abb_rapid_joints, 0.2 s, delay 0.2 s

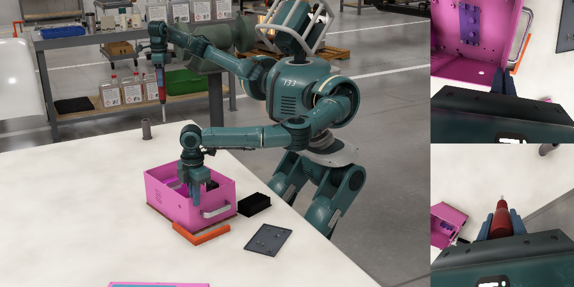R joints 132 64 -103 93 -71 112 64, 416 -379 328, 2 0 -100, -56 -83 -1, 34. L joints 88 27 -85 58 -92 92 -143, 601 207 113, 0 -2 -100, -9 100 -2, 3. Torso joints 299. Base. Camera 1201 1393 833, -46 -80 -38, -86 51 -5
T_ROB_R: MoveAbsJ [131.6,64.1,-103.4,92.7,-71.5,112.2,64.2], vmax, fine, tool0;
T_ROB_R: g_MoveTo 34.0;
T_ROB_L: MoveAbsJ [88.4,26.8,-85.2,58.3,-92.3,92.3,-143.2], vmax, fine, tool0;
T_ROB_L: g_MoveTo 3.0;
Set_torso [299.1];
Set_base [0.0,0.0,0.0];

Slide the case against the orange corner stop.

T_ROB_R: MoveAbsJ [131.7,63.9,-103.3,92.7,-71.4,112.4,64.3], vmax, fine, tool0;
T_ROB_R: g_MoveTo 0.3;
T_ROB_L: MoveAbsJ [88.4,29.4,-85.4,58.7,-92.8,92.3,-145.8], vmax, fine, tool0;
T_ROB_L: g_MoveTo 0.0;
Set_base [0.0,0.1,0.0];
